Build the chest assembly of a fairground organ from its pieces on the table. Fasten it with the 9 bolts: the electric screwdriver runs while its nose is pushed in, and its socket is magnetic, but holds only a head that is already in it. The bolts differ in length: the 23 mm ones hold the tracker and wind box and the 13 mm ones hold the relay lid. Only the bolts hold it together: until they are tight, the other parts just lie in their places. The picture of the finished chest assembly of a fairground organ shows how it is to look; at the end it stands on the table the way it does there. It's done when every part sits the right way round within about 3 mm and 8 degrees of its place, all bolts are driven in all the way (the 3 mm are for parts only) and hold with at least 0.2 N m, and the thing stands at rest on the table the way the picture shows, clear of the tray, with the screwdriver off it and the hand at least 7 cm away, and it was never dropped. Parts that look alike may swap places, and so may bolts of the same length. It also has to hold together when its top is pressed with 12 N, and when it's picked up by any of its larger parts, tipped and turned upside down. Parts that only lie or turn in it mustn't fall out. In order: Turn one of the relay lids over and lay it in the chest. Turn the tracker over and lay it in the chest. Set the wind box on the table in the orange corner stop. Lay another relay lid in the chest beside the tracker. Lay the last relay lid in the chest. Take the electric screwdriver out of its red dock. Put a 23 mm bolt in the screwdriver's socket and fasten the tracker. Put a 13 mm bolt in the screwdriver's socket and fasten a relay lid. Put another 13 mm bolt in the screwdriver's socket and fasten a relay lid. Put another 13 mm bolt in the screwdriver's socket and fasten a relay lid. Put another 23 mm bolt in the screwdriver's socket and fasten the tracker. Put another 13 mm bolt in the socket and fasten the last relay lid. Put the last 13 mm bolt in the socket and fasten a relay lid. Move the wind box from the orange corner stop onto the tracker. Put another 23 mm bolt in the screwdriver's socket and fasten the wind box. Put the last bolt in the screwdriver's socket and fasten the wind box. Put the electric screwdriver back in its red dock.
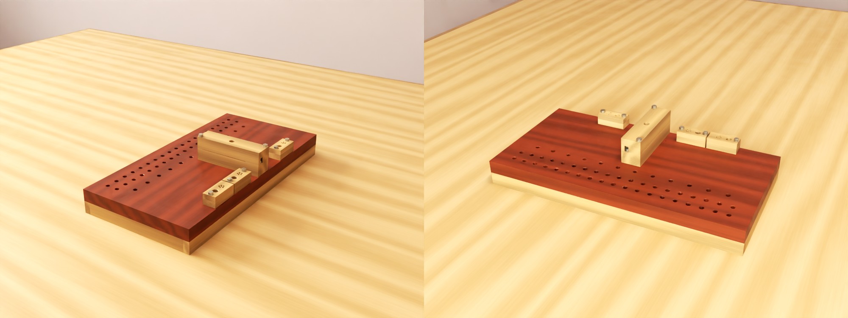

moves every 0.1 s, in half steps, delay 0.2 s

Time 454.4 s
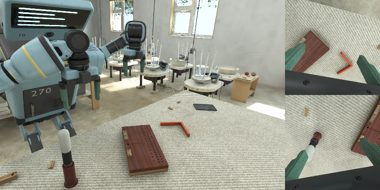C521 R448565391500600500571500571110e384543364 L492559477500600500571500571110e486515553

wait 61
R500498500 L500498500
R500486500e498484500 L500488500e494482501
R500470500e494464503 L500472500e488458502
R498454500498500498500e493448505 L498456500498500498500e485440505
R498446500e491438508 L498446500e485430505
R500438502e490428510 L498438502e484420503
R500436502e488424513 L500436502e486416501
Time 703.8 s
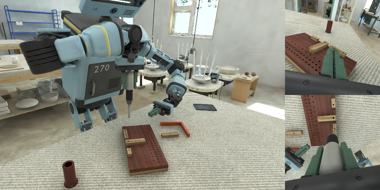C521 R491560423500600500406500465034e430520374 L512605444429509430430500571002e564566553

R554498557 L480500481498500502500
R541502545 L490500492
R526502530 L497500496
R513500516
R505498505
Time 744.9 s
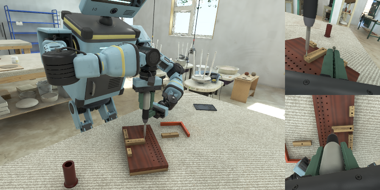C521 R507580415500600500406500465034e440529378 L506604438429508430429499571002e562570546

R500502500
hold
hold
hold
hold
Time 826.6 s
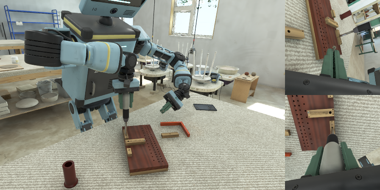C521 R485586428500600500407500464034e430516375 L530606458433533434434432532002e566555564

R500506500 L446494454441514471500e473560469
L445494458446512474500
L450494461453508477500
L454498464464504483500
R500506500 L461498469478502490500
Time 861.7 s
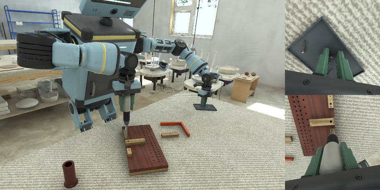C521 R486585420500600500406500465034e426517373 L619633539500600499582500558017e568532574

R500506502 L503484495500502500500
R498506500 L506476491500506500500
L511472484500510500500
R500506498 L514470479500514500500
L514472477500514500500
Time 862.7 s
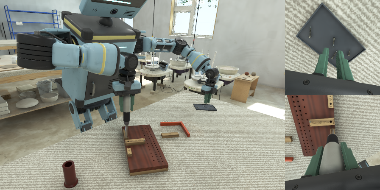C521 R486586420500600500406500465034e426517373 L623623533500600499588501547017e569529573

L500500500
hold
hold
R500506498
hold
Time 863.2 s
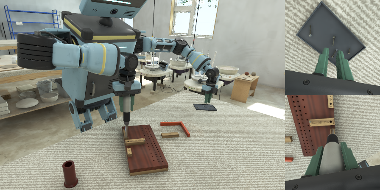C521 R486586420500600500406500465034e426518373 L623623533500600499589500546017e569529573

hold
R500506500
hold
R498506500
hold
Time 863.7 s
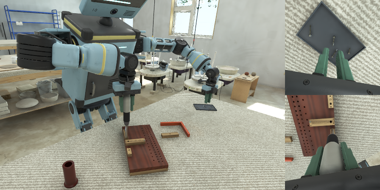C521 R486586420500600500406500465034e426518373 L623623533500600499589500546017e569529573

hold
hold
R500506498
hold
R500506500
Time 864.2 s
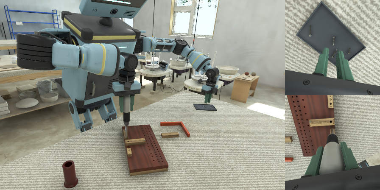C521 R486586420500600500406500465034e426518373 L623623533500600499589500546017e569529573

R500506500
R500508500
hold
hold
hold
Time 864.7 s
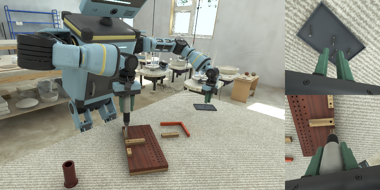C521 R486587420500600500406500465034e426518373 L623623533500600499589500546017e569529573

R500508498
hold
R500506500
hold
hold
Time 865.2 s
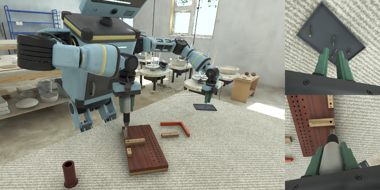C521 R486587420500600501406500465034e426518373 L623623533500600499589501546017e569529573

hold
hold
hold
hold
hold
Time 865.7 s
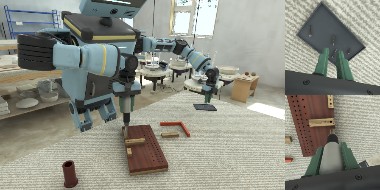C521 R486587420500600500407500464034e426518373 L623623533500600499589500546017e569529573

hold
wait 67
L500502500500500500493
R506504501497500505500 L498510502500502500500
R513502504496500511500 L495520507
R524502508492500520500e562488525 L494534509500504502500
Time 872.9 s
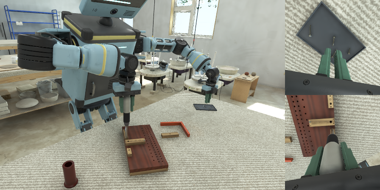C521 R487587420499600500406499465034e428518373 L623623533500600499589500545010e569530573

R533504510489500527500 L494540509500506500500
R537506511487500529500 L497538507
R535510512487500529500 L499530504
R531510512487500527500 L500516500
R527512511489500525500 L500508498
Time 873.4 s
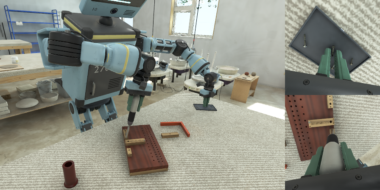C521 R494587423477597492409476466034e444516381 L622632535500600499590501543010e570532571

R520506508491500518500
R513500506494500511500 L500506498500500502490
R507490503497498507500
R502486500
R502488500
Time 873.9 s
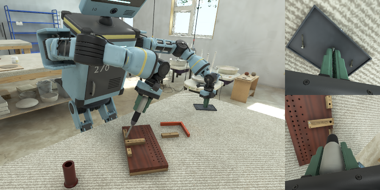C521 R500588425461591485415459468034e459518392 L622633535500600499590501543002e570533570

R500494500
L496506499500500500500
hold
hold
hold
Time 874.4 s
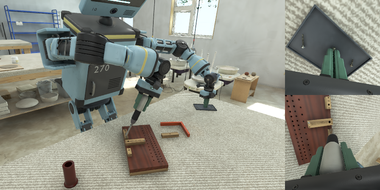C521 R500587425461591485415458468034e459517392 L622633535500600500590500543002e570533570

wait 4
L498502500
L498494500
L495480497498504502500
L490466492496510503500
L480456483495522505500
L466454474491536508500
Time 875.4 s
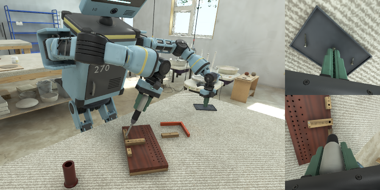C521 R500587425461591485415458468034e459517392 L621629534499600498592502540002e569531572

L454454464485548509500
L447458457482558512500
L444462452478562511500
L441466450475564509500
L440470453475564507500
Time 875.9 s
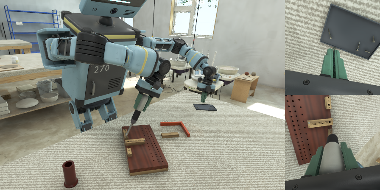C521 R500587425461591485415458468034e459517392 L611618525489599489599511500002e567529578

L439476451473562505500
L441482450470560504500
L441488450467562500500
L441492450467560498500
L441494450465558499500
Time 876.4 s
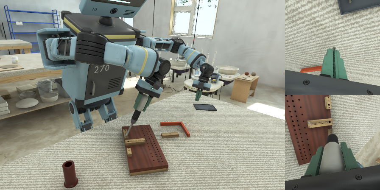C521 R500587425461591485415458468034e459517392 L595611511474593474581507442002e565529581

L441494450463558497500
L442494452460556494500
L440496453458554492500
L440496455457552490500
L440498455457552488500e506506489
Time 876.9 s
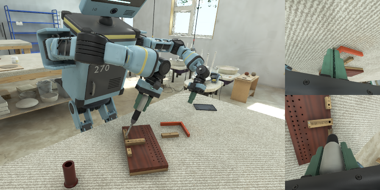C521 R500587425461591485415458468034e459517392 L579609498461583461539477411002e566531580

L442500452455550488500
L441498450453548487500
L442496452452546485500
L440494455450544483500
L442494454448542482500
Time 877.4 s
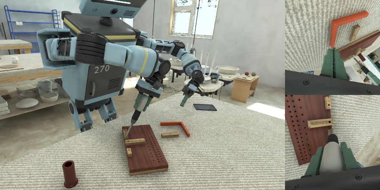C521 R500587425461591485415458468034e459517392 L563609485449570450493439421002e567534577

L444494454447538480500
L444496454447538478500
L444496454445536478500
L442494454445532478500
L440494455444530476500
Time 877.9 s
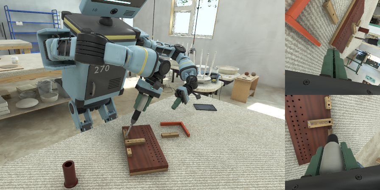C521 R500587425461591485415458468034e459517392 L548608472440554441457416468002e568541572

L442494454442528475500
L444496454442526475500
L442496454440524473500e488550472
R500492502 L442496454440520473500
R500482502 L444496456440518473500
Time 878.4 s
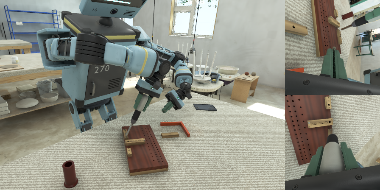C521 R500587425461591485415458468034e459517392 L532606459433535434437427526002e567553566

R501464504502502498500 L445498460440514473500
R504438507501502496500 L447492457437512472500
R504420509503500493500 L446490455442510473500
R504410509504500491500e482444500 L444492456448506475500
R505414515505500485500e476428503 L450494461462504481500
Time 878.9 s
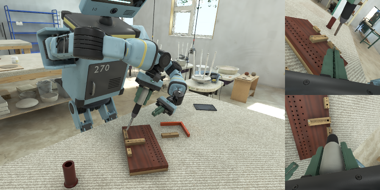C521 R500577426463592486414460468034e458513392 L517605447430514430429473565002e561569559

R510430531508500476500e474434501 L459498467475502489500
R515454544512500469500 L469500478487500494500e489520478
R520472551515500462500 L481498485
R521486543513500465500 L492498491
R512502528510500478500
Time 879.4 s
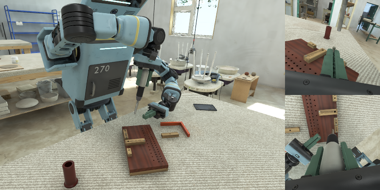C521 R503559434484598493408483465034e452499391 L506603438429504429429500571002e554581551

R507498517506500487500
hold
hold
hold
hold
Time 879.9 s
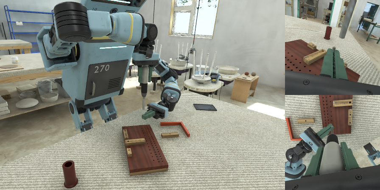C521 R505558440500600500406500465034e448498389 L505604438429504429429500571002e554581550

L500500500500500500509
hold
hold
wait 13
R502502500
R502506498
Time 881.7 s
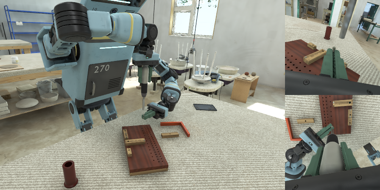C521 R505559440500600500406500465034e448498389 L505604438429504429429500571003e554581550

R503512495
R503516493
R503514493
R503510495
R502508498 L500498500
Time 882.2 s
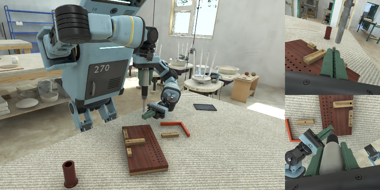C521 R506562439500600500406500465034e448499388 L505604438429504429429500571003e554581550

R500508500
R500506500
R500504502
R498502502
R496502499
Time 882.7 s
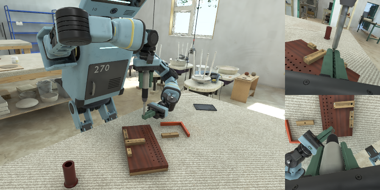C521 R506564438500600500406500465034e449501388 L505604438429505429429499571003e554581550

hold
R501502494
R504500497500500500500 L500498500498500500509
R507500503
R503500506
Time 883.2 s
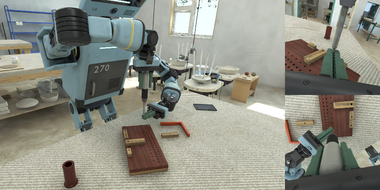C521 R506564438500600501406500465034e448501388 L506604437429505429429500571003e554581550

R497500505
hold
R497500496
R499504496
R500510500
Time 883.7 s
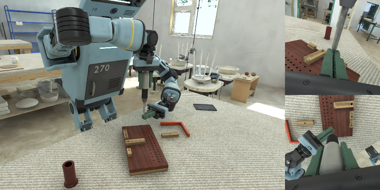C521 R506565438500600500406500465034e449501388 L505604438429504429429500571003e554581550

R500512502
R500510502
R500508500
hold
hold
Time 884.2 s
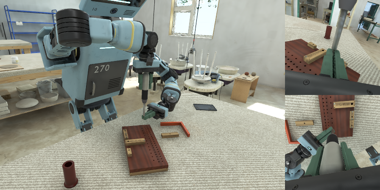C521 R506566438500600500406500465034e449502388 L506604438429505429429500571003e554581550

hold
R500500500
R500492500
R500492500
hold
